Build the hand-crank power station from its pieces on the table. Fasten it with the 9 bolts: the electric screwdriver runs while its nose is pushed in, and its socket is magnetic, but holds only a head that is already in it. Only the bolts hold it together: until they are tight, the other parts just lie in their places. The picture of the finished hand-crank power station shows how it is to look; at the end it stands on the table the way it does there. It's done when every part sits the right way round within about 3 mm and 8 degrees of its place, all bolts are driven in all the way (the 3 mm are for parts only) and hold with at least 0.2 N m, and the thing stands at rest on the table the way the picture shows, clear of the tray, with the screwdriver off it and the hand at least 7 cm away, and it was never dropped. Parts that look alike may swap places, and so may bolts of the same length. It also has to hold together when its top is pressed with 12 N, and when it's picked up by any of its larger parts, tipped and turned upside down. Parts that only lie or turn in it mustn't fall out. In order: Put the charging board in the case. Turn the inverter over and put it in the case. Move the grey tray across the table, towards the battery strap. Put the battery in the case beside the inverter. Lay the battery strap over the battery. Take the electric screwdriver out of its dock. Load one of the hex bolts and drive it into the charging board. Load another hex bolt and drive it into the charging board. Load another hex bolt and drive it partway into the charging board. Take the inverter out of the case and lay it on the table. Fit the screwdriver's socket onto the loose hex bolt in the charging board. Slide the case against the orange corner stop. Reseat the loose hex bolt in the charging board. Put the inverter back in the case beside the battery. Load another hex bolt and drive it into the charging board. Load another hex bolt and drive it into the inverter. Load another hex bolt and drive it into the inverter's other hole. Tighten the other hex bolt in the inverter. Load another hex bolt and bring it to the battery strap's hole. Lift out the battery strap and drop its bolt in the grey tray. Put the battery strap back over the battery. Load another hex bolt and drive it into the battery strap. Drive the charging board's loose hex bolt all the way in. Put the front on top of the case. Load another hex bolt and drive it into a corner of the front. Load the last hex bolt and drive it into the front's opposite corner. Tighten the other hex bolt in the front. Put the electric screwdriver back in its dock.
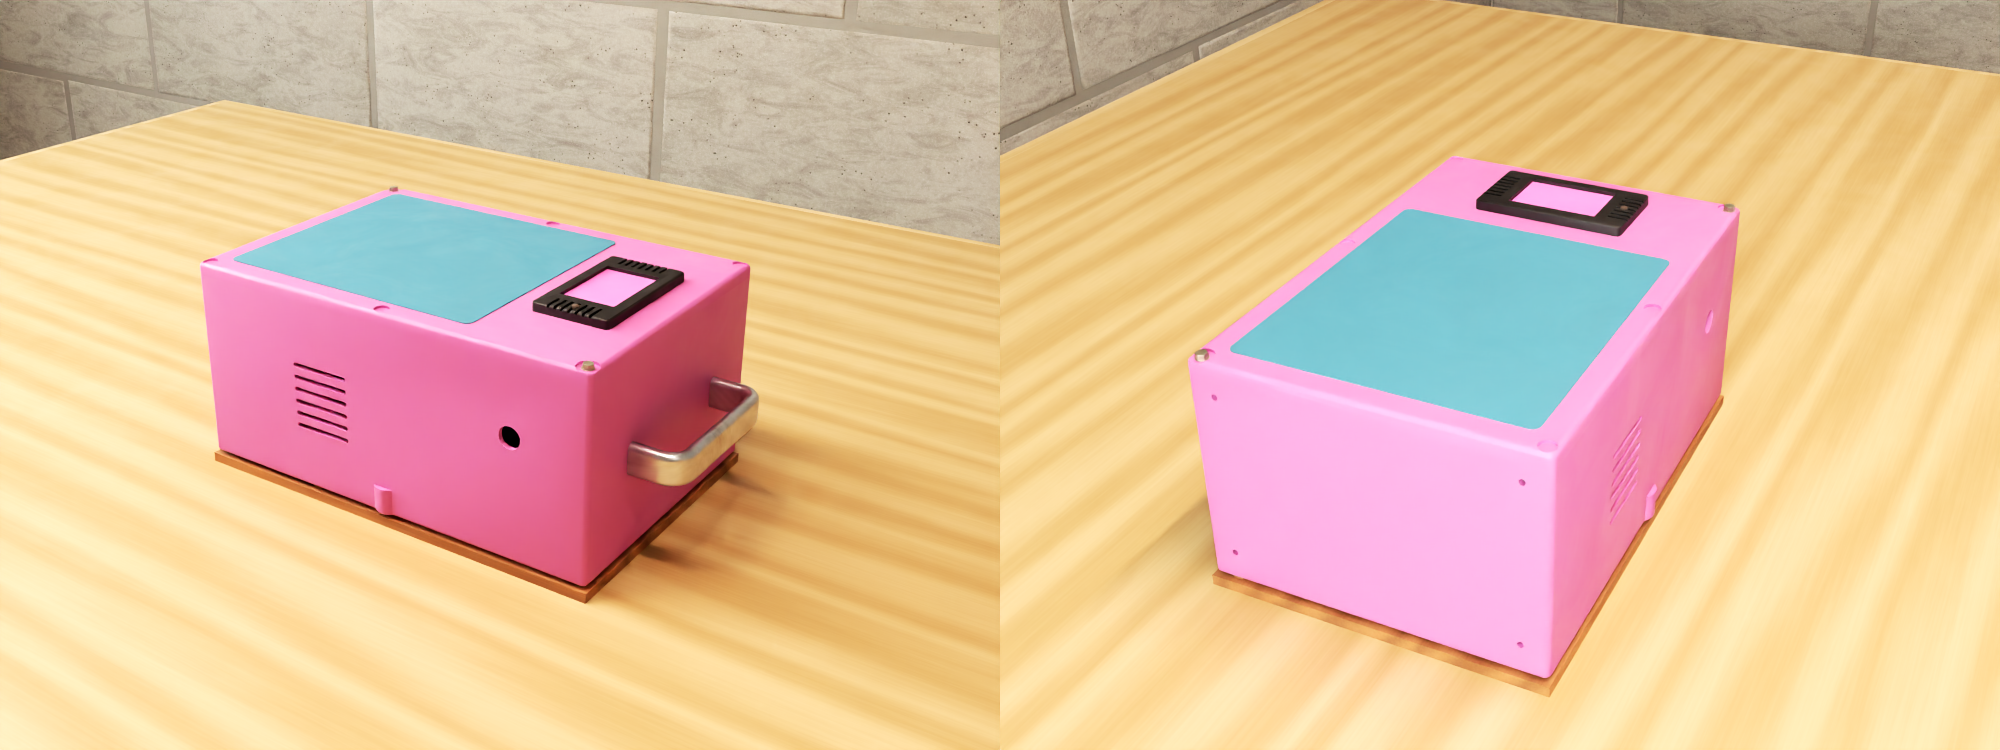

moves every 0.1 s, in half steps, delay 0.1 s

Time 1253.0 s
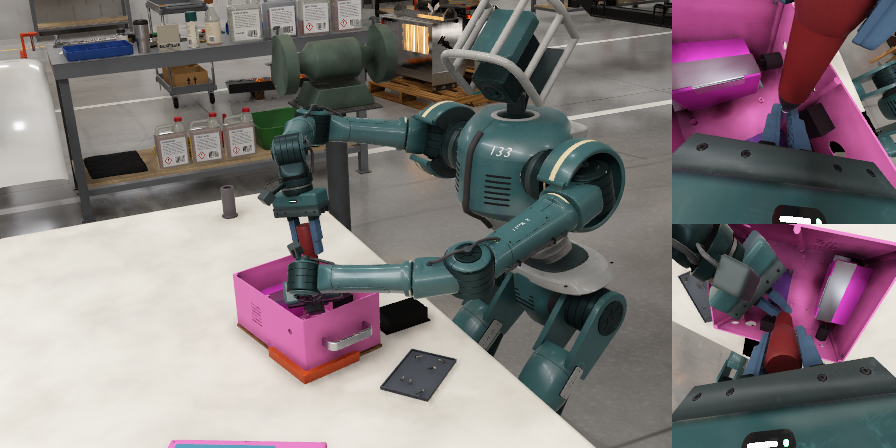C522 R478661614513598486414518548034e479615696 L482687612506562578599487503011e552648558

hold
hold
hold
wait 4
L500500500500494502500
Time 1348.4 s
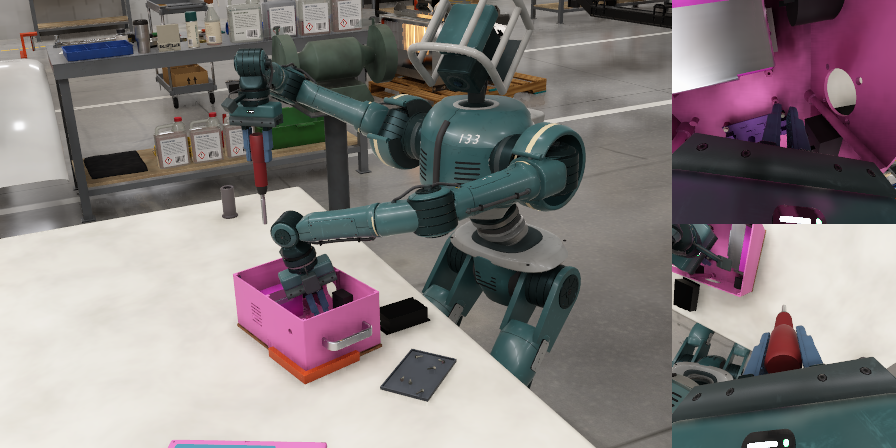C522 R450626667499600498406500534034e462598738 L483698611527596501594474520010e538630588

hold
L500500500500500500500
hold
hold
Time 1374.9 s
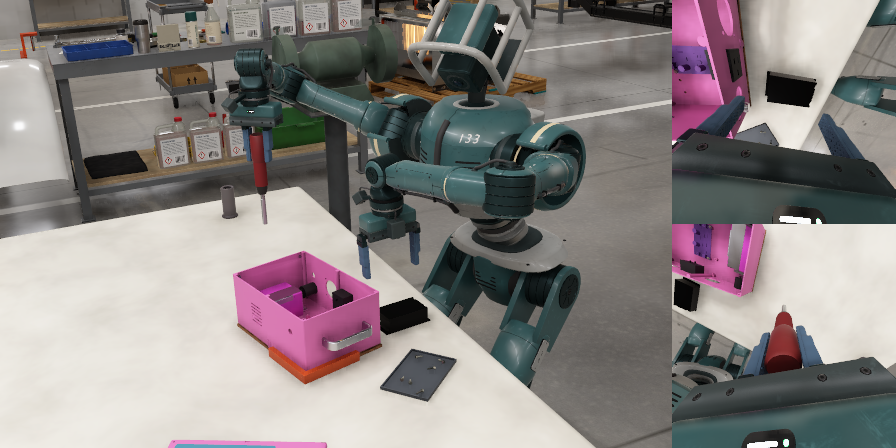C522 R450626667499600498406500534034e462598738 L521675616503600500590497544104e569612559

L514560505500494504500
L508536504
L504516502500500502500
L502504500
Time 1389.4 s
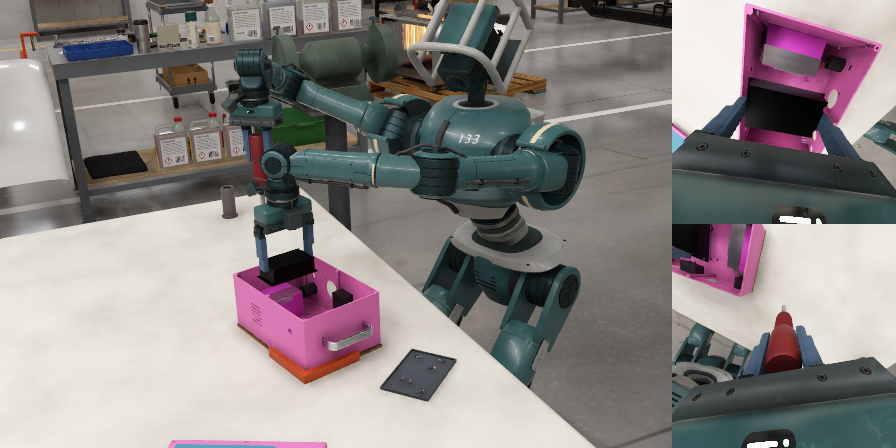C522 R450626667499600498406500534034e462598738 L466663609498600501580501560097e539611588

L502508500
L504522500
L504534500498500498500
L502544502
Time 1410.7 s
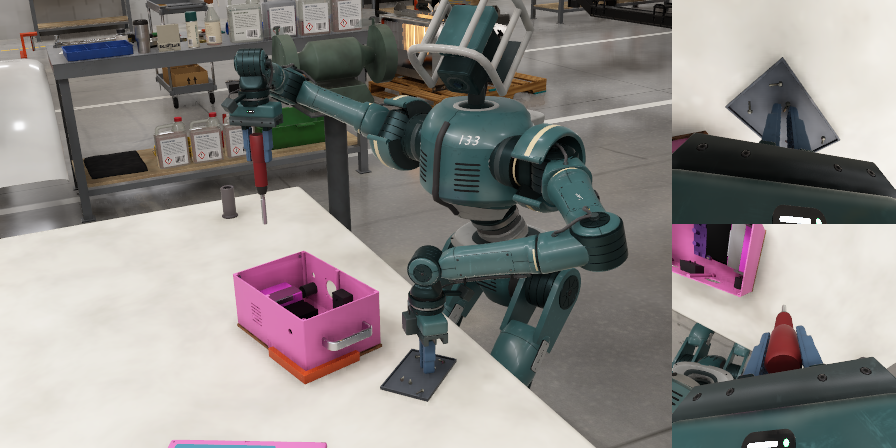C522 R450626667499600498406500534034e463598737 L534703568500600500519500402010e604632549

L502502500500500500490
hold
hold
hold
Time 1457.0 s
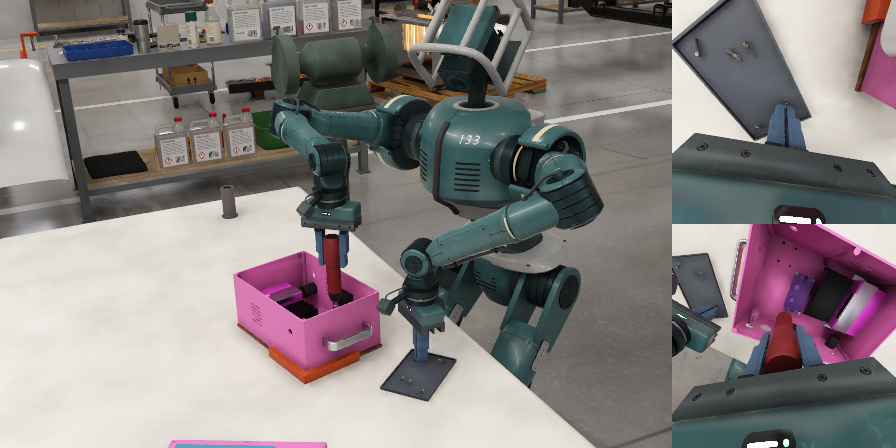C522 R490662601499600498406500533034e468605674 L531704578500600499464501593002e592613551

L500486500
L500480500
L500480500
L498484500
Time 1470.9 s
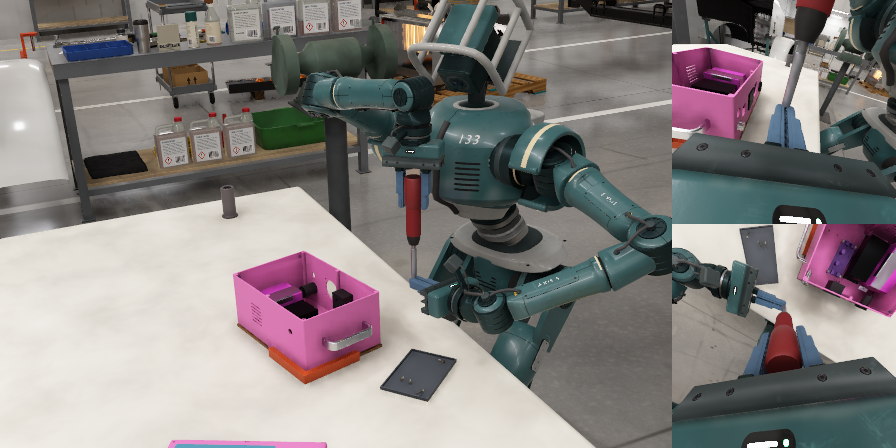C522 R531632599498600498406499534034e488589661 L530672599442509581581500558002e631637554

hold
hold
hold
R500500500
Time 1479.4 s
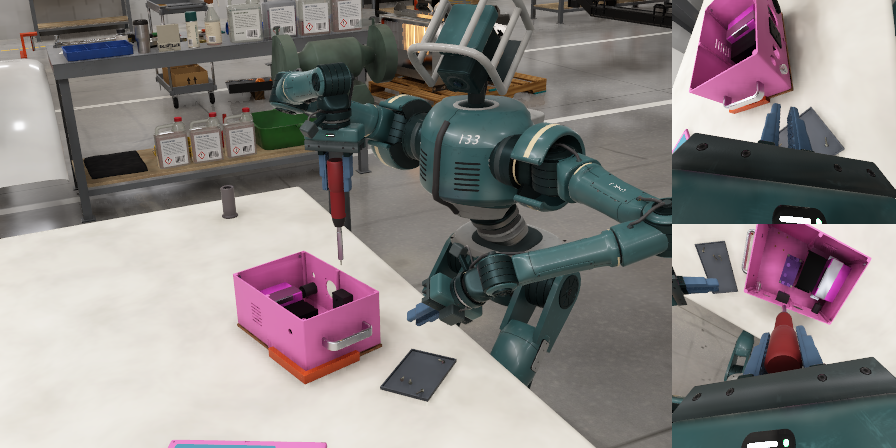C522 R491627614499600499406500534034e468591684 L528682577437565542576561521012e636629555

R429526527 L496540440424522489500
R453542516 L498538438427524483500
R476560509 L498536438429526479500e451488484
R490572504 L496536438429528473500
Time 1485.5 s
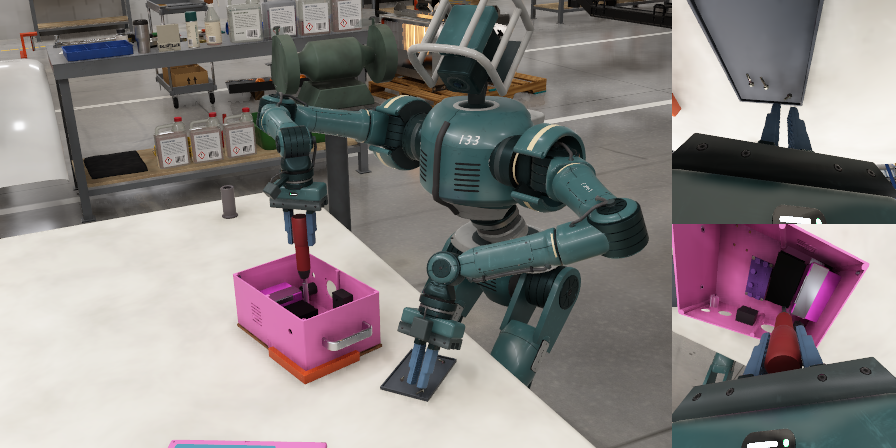C522 R474658620500600499406500534034e459606695 L527699548471589466576500435012e612626549

R500504500
R500504500
R500504498
R502502498
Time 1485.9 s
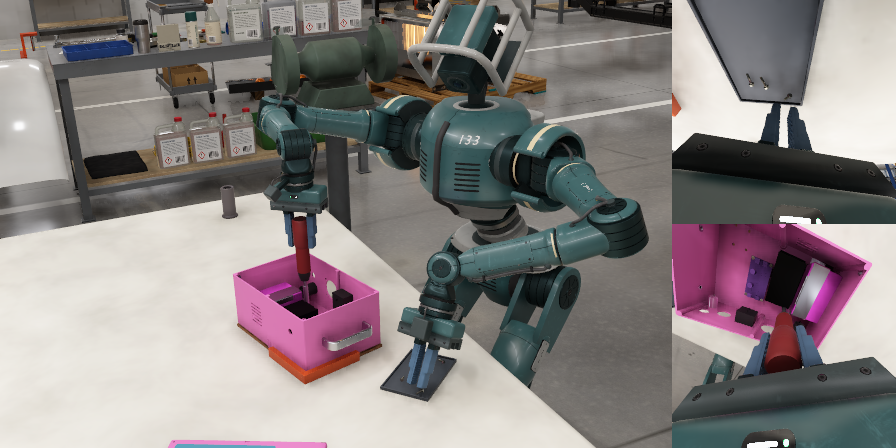C522 R474660620500600499406500534034e458607694 L527699548471589466576500435012e612626549

R502502498
R500502498
R500504500
R498506500
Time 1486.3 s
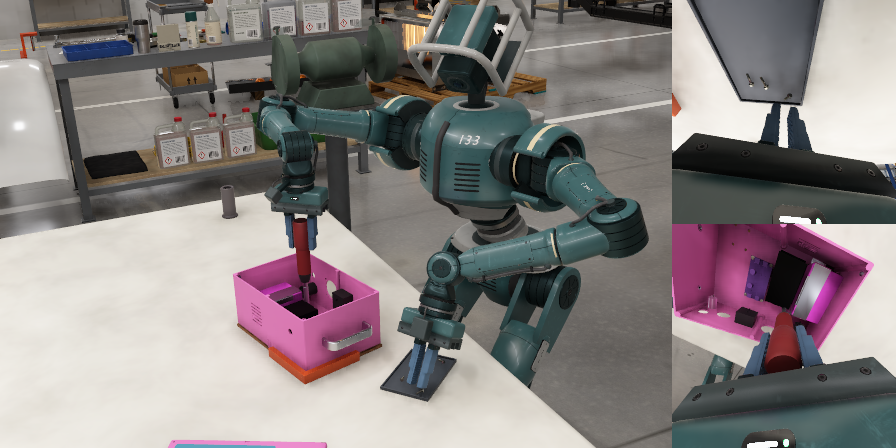C522 R474660620499600499406500534034e459607694 L527699548471589466576500435012e612626549

R500498500
hold
hold
hold
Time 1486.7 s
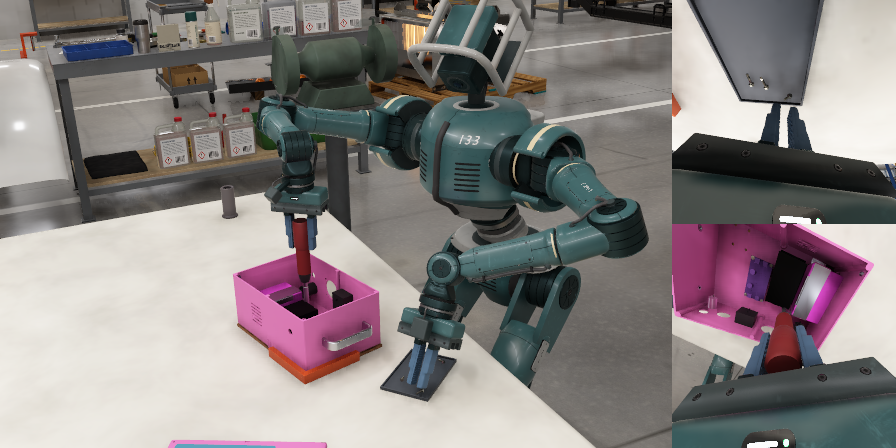C522 R474660620499600499406500534034e459607694 L527699548471589466576500435012e612626549

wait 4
R500502500
R498506500
R498508500
R500510500
R500508500
hold
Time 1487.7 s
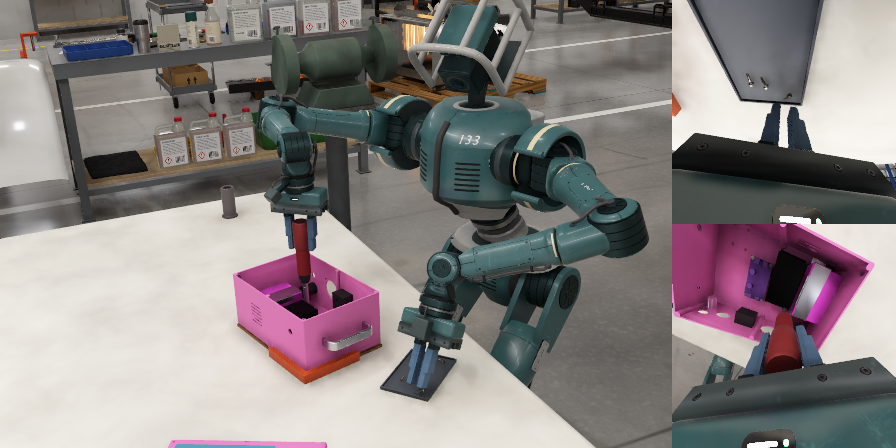C522 R474661620500600499406500534034e458607694 L527699548471589466576500435012e612626549

hold
hold
hold
R500508500
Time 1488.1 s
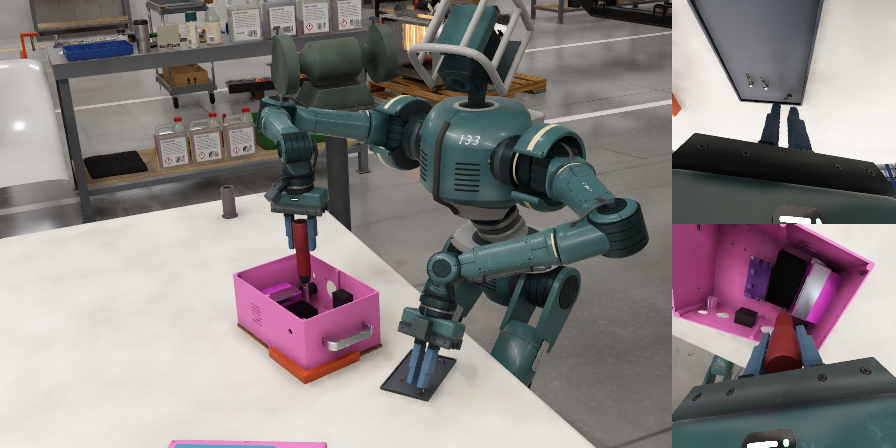C522 R474661620500600499406500534034e458607694 L527699548471589466576500435012e612626549

hold
hold
hold
hold
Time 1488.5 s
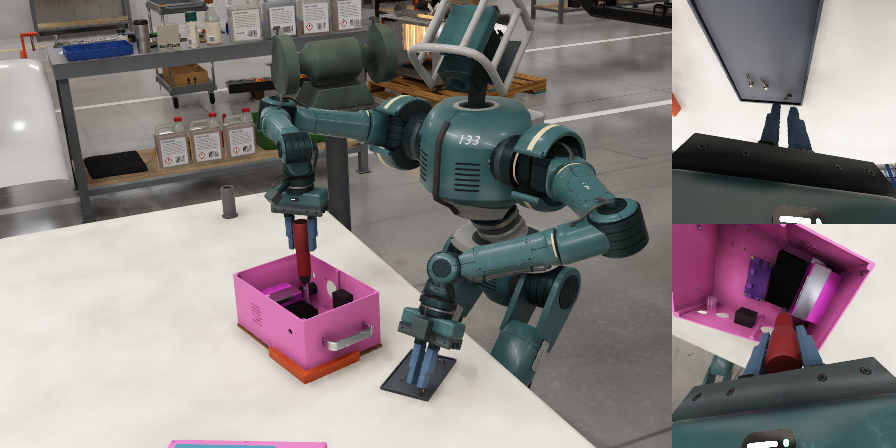C522 R474661620499600499406500534034e458608694 L527699548471589466576500435012e612626549

R498508500
hold
hold
R500508500
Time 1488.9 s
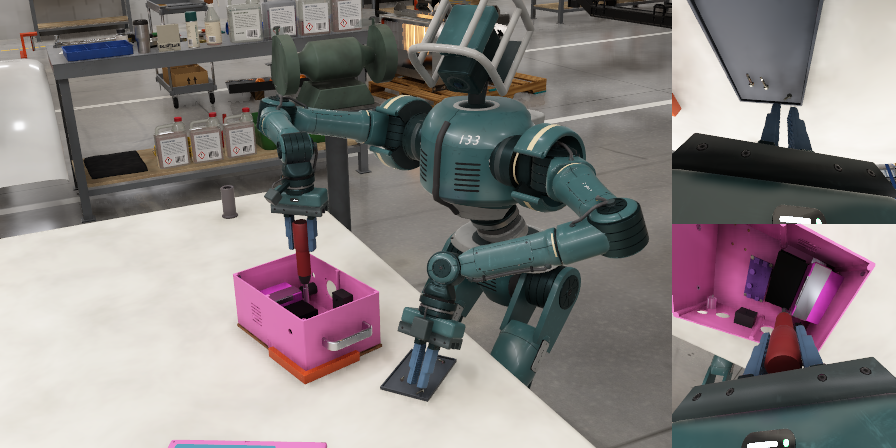C522 R474661620500600499406500534034e458608694 L527699548470589466576500435012e612626549

hold
hold
hold
hold
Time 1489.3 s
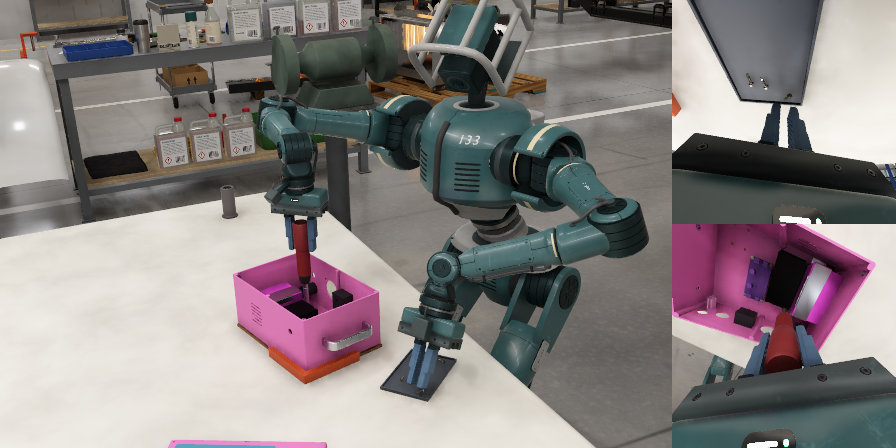C522 R474661620500600499406500534034e458608694 L527699548471589466576500435012e612626549

R500508500
hold
hold
hold
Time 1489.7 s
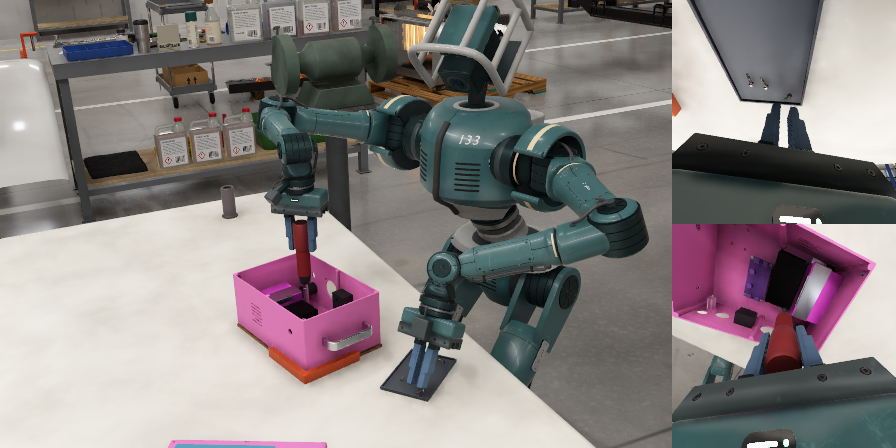C522 R474661620499600499406500534034e458608694 L527699548471589466576500435012e612626549

hold
hold
Re490562496
hold
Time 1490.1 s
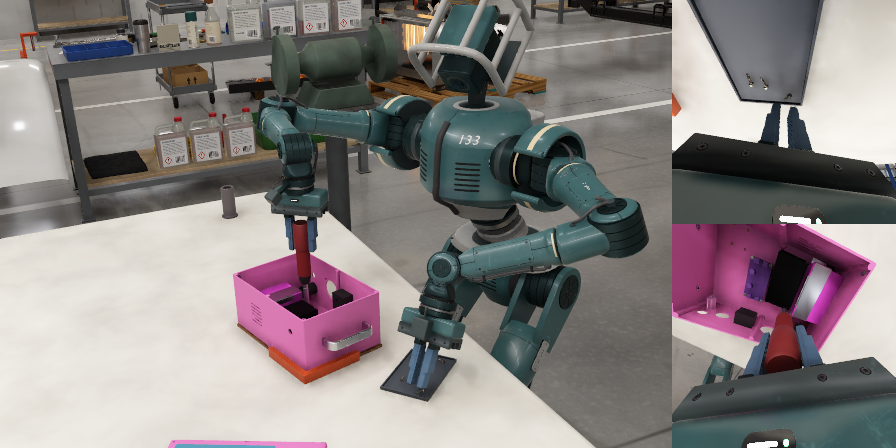C522 R474661620499600499406500534034e458608694 L527699548471589466576500435012e612626549

hold
R498504500
R500504500
R500502498
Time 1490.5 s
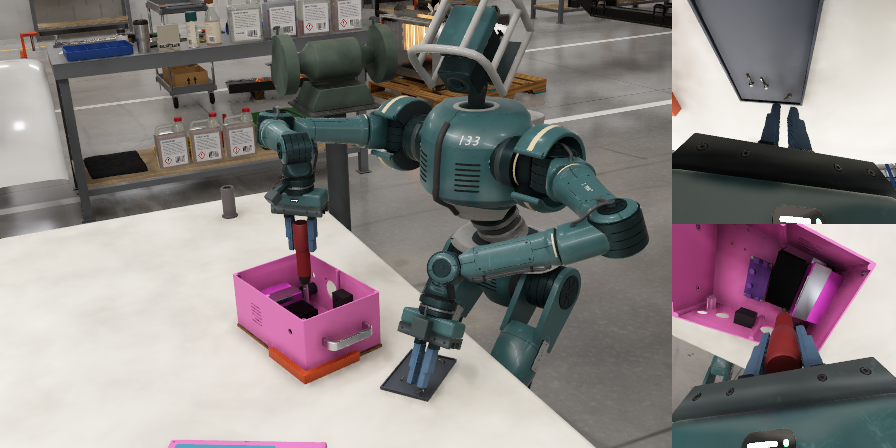C522 R474661620499600499406500534034e457615693 L527698548470589466576500435012e612626549

R500498498
hold
R500498500
hold
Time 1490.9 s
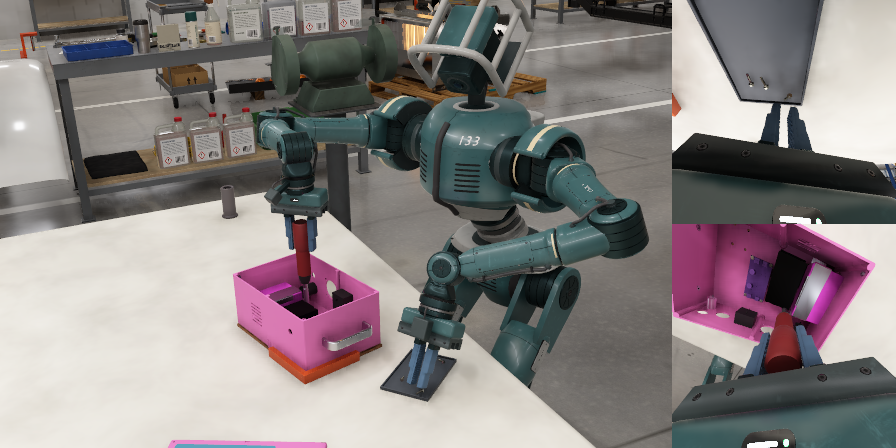C522 R474661620500600499406500534034e457615693 L527699548471589466576500435012e612626549

hold
hold
hold
hold
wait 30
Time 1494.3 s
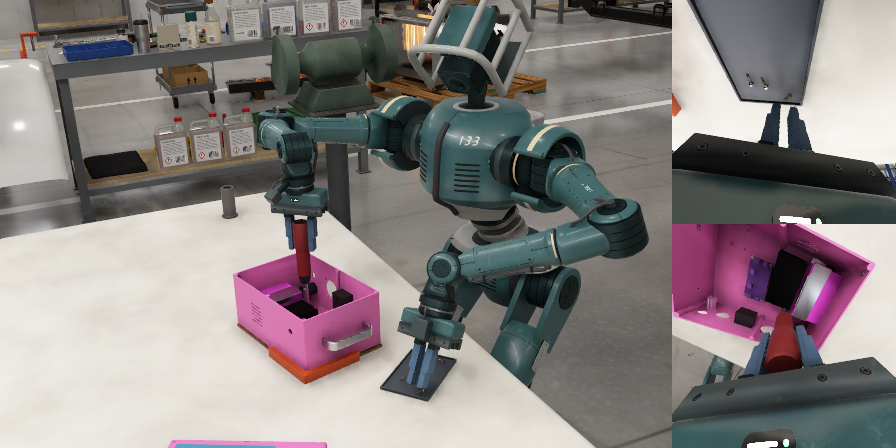C522 R474661620499600499406500534034e457615693 L527699548471589466576500435012e612626549

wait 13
L500504500
L500508500500498500500
L502512500
L502512500500496500500
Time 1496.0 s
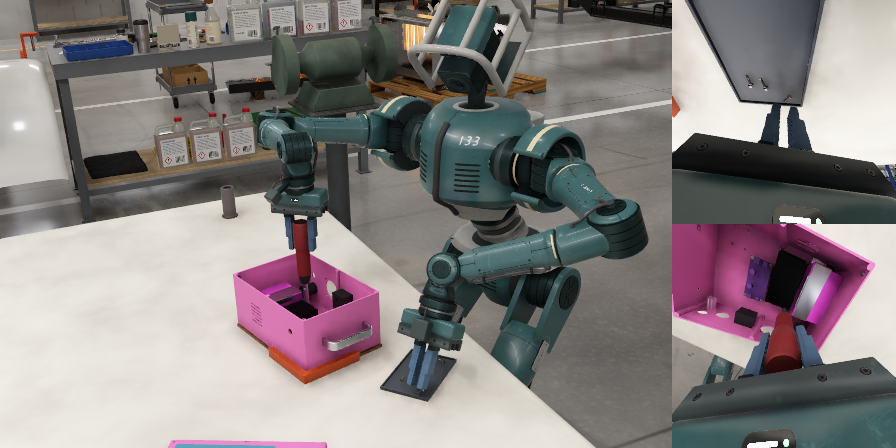C522 R474661620499600499406500534034e457615693 L527699548471589466576500435012e612626549

L502514500
L500512500
L500508500
L502504500
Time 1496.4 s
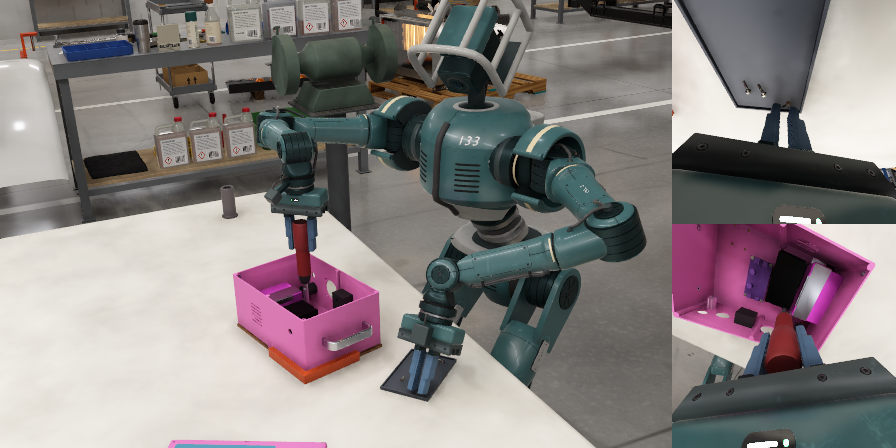C522 R474661620499600499406500534034e457615693 L527702548471589465577500437012e611628549

L502502500
hold
L500502500500500500488
hold
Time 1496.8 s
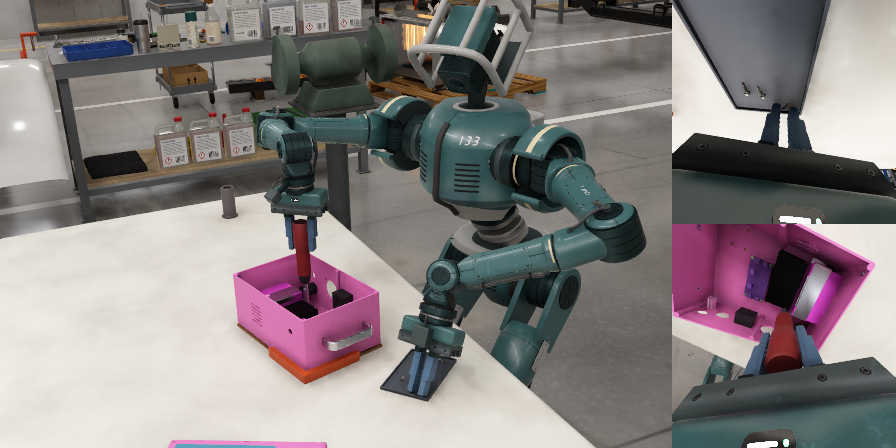C522 R474661620499600499406500534034e457615693 L527703548471589465577500437012e611628549

hold
hold
hold
L502500500
L502498500
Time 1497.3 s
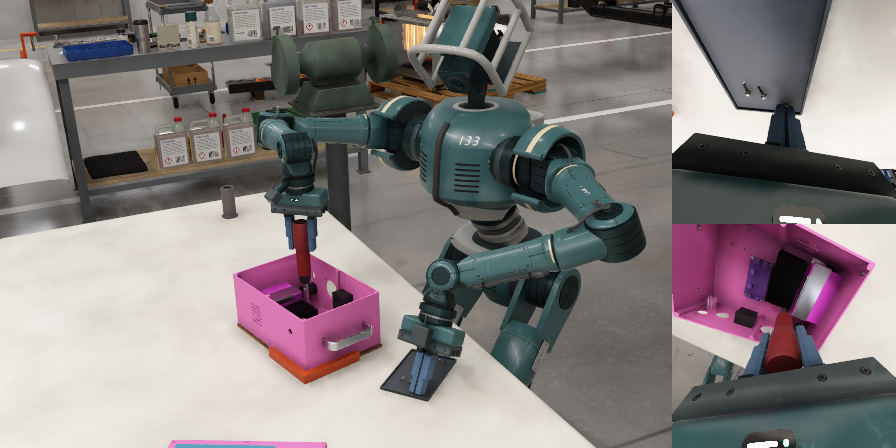C522 R474661620499600499406500534034e457615693 L527703548471589465577501437002e611628549

L502496502
L502494506
L504496510
L504500510
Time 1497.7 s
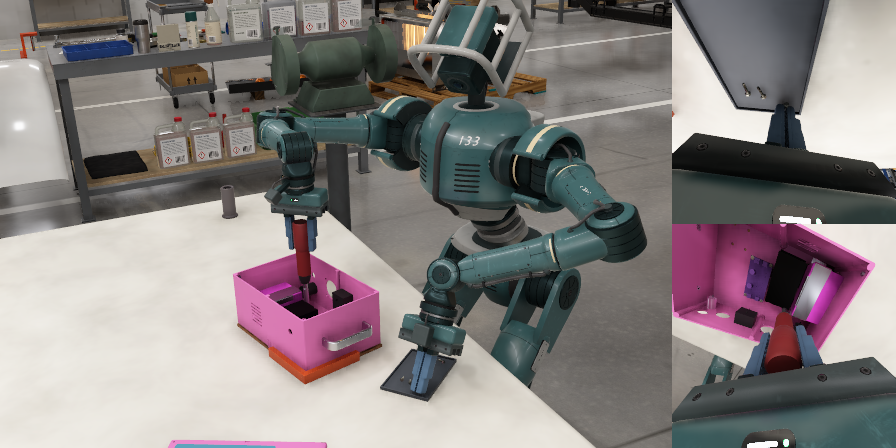C522 R474661620500600499406500534034e457615693 L527702549471589465577500437002e611628549

L502504508
L500506504500500500514
L498504502500500500507
hold
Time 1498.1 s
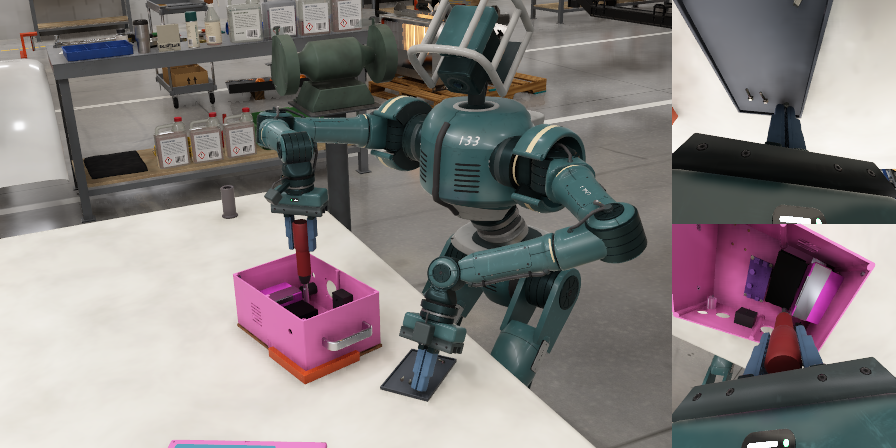C522 R474661620500600499406500534034e457615693 L528703550471589465577500437002e611628549

hold
hold
hold
hold
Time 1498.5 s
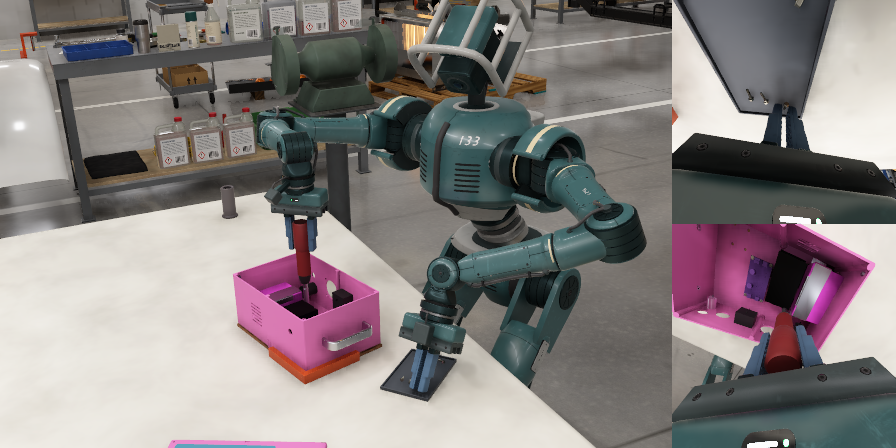C522 R474661620499600499406500534034e457615693 L528703550471589465577500437008e611628549

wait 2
L500500500502500498500
L500500500504500496500
L500502500508500492500
L500502500514500489500
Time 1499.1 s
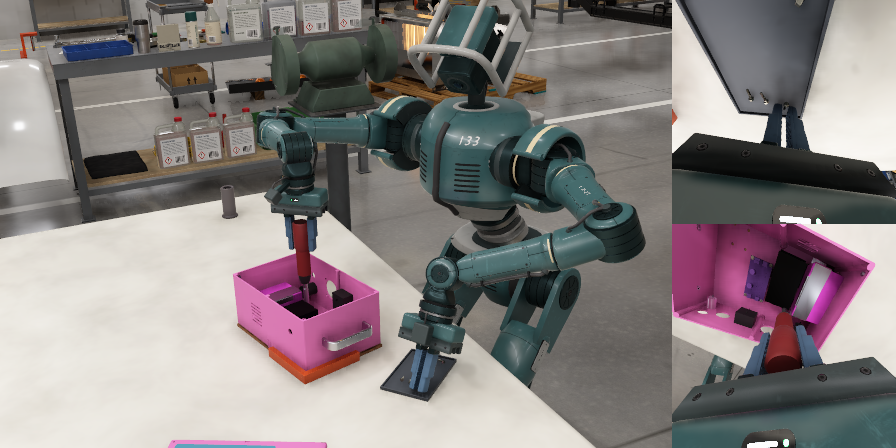C522 R474661620499600499406500534034e457615693 L528703550473591467577500437008e611628549

L500502500521500483500
L500502500525500479500
L500502500527500479500
L500502500525500479500
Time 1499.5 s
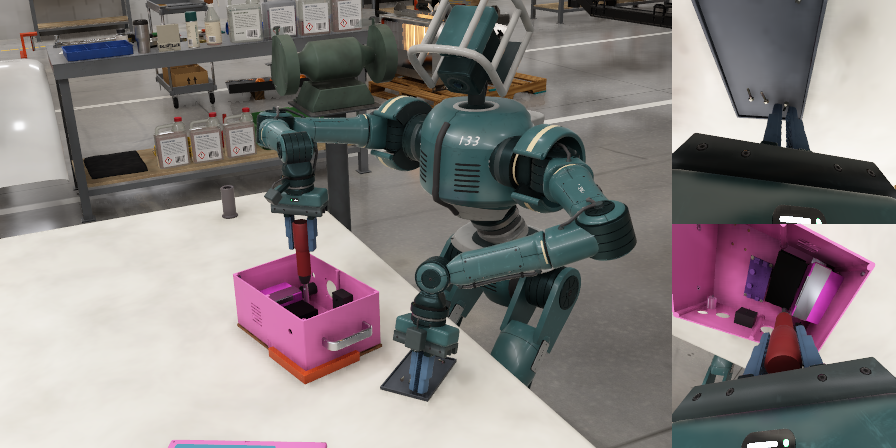C522 R474661620499600499406500534034e457615693 L528703550486597482578500437008e607626549

L500502500523500481500
L502504502519500485500
L502504500514500491500e482496501
L500504500508500494500
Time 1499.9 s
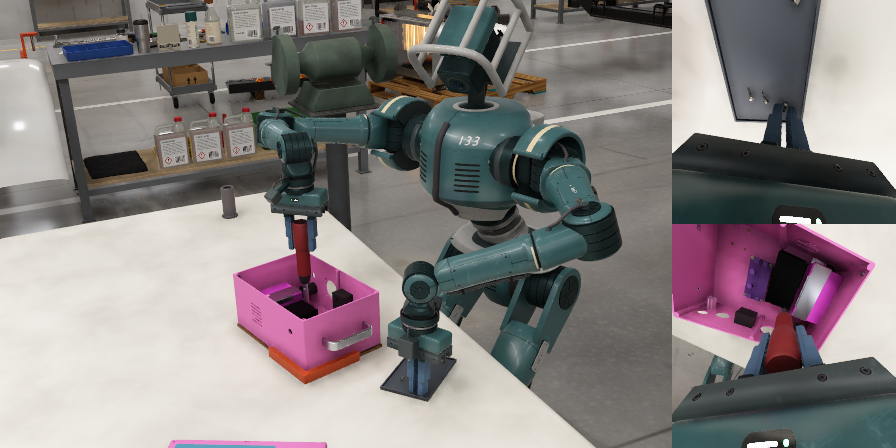C522 R474661620500600499406500534034e457615693 L528703550498600498578500437008e601627549

hold
L500502502500500498500
L500502502500500500492
L502502502500500500500
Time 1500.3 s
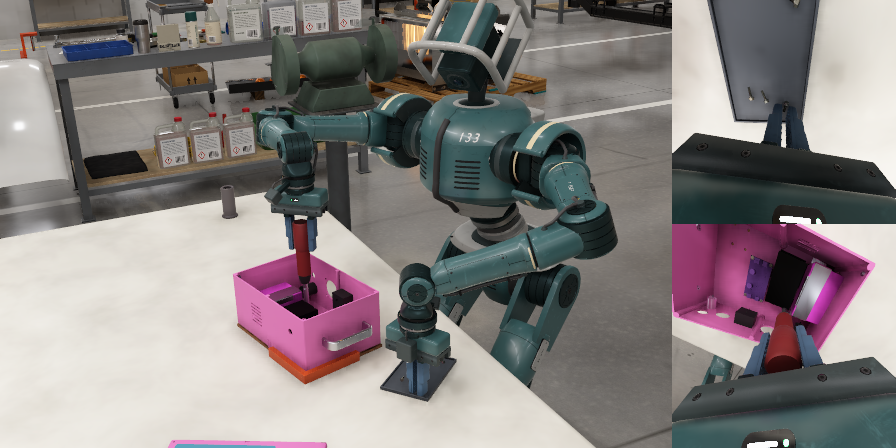C522 R474661620499600499406500534034e457614693 L528704550500600500578500437007e599626549

hold
hold
L500502500
hold
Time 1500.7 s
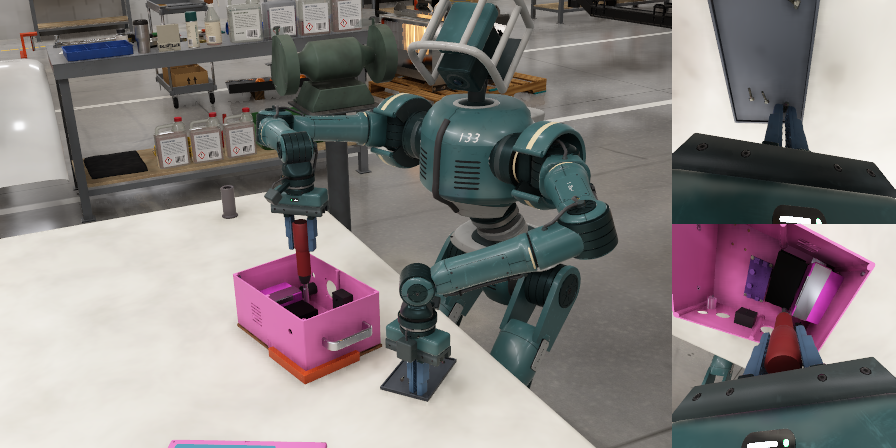C522 R474661620499600499406500534034e457614693 L528704550500600501578501437003e599626549

hold
L500500498
L502494500
L500486500
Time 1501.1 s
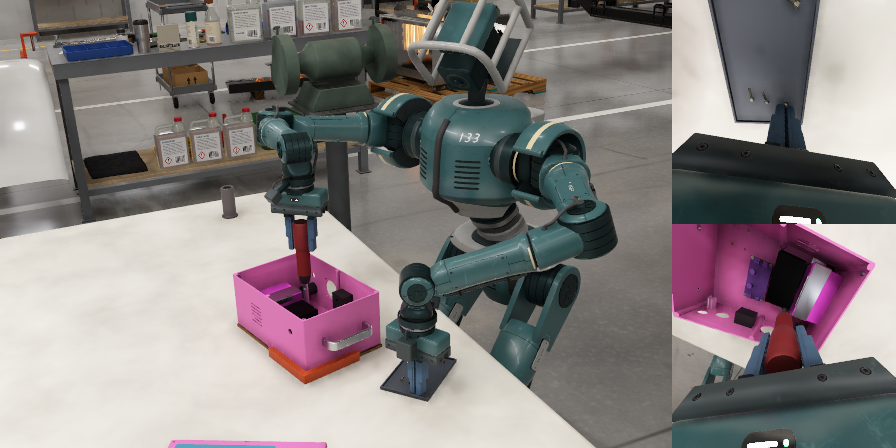C522 R474661620499600499406500534034e457614693 L528704550500600501577500437002e599626549

L498478498
L498480498
L502484500
hold
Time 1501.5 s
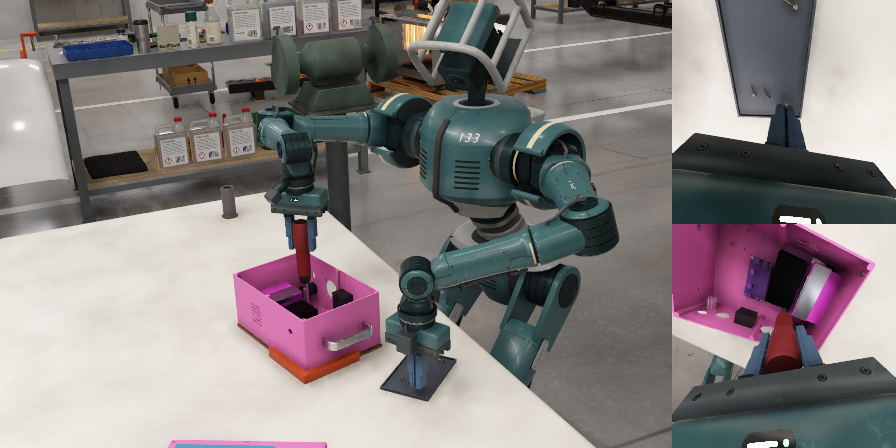C522 R474661620499600499406500534034e457614693 L528700550500600501578500437002e600625549

L500496500
hold
hold
hold
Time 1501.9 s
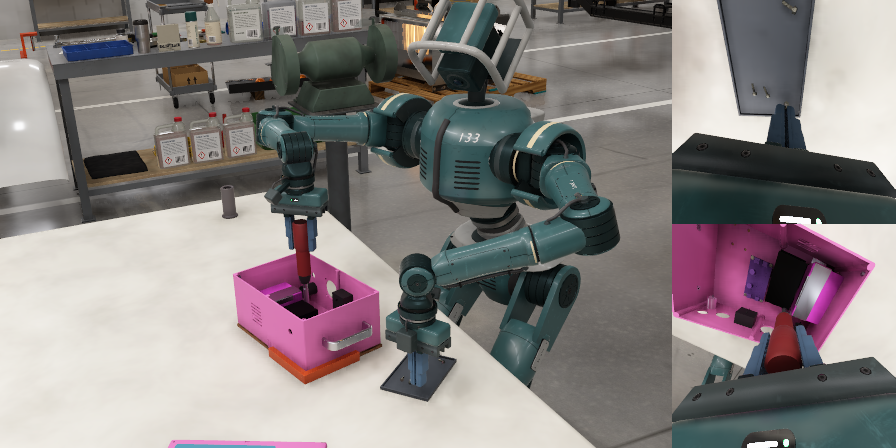C522 R474661620499600499406500534034e457614693 L528699550500600500578500437002e600624549

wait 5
R500496500 L502498506504496502500
R500492500 L502494512510490506500
R500480498 L503488526522480511500
R500464498 L507482540533468517500
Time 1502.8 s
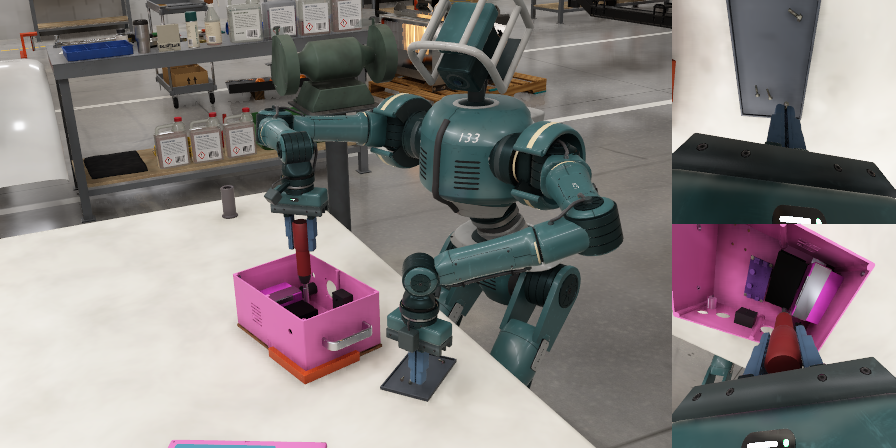C522 R474661620500600499406500534034e457614693 L528698552497600505581506441002e602624549

R500448498 L508476550543458520500
R500430500 L510468556553454520500
R500414502 L508464560559452518500
R504404502e516440497 L510466562564454514500
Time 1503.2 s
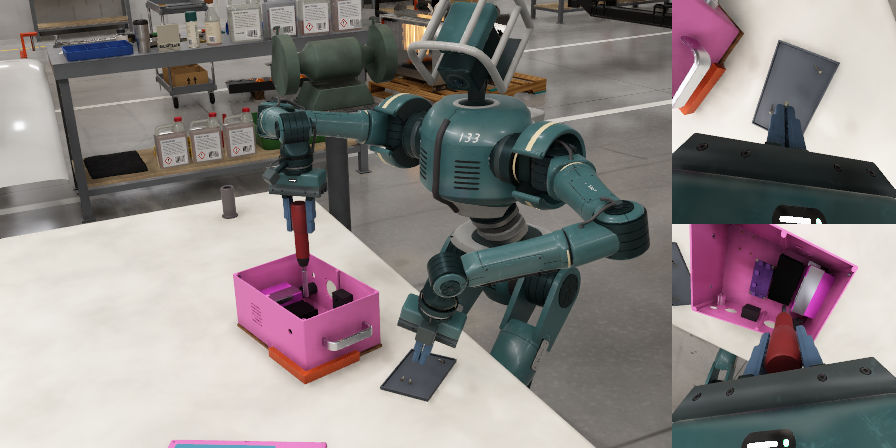C522 R474648620500600499406500534034e458609693 L529692563477591534591532474002e613627549

R510404498e522430495 L510466562566458510500
R518414495498500502500e528428493 L510464562568462507500
R537436485e529442485 L510460560572464503500
R561460478 L510458556572470499500
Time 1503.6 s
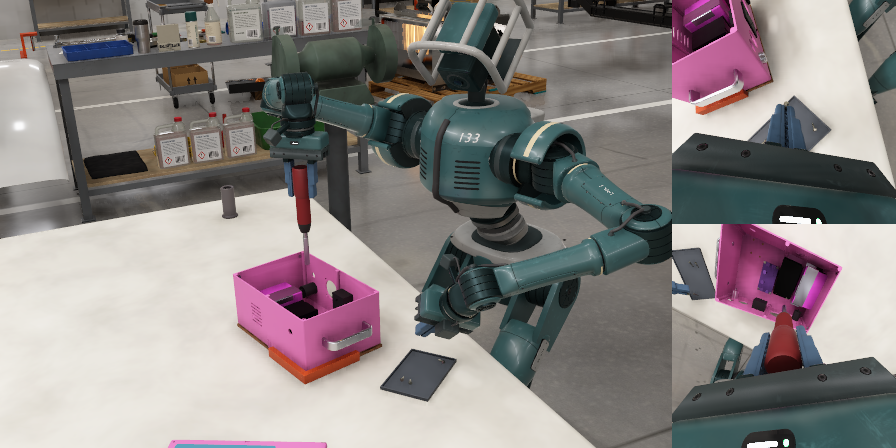C522 R477630619499600498406500534034e462596692 L531685576457565562590539521002e626630552

R581478471 L512458554572474497500
R593488465 L514458557574480495500
R597490464 L510460554568484497500
R595492464 L502466550558488496500
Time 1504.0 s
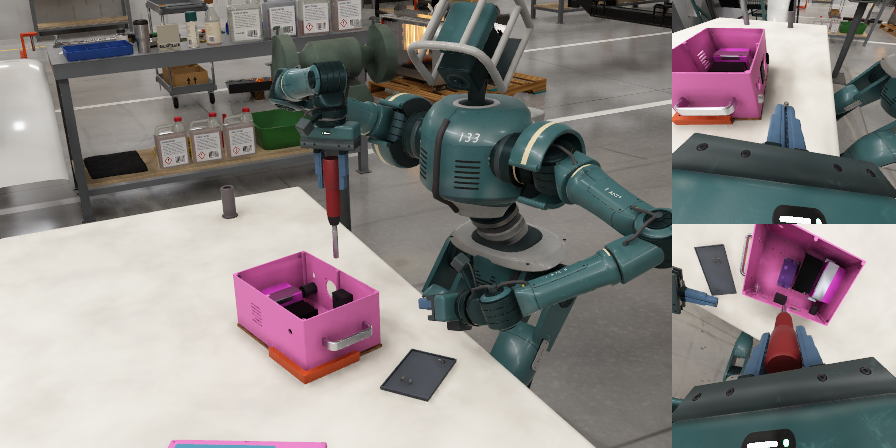C522 R494625612499600498406499534034e469590684 L534676588445529579584516552002e633634555

R595492465 L492474548542494498500
R595492465 L484484543522498499500
R595492465 L483490535510500498500e484502495
R591494465 L485496523
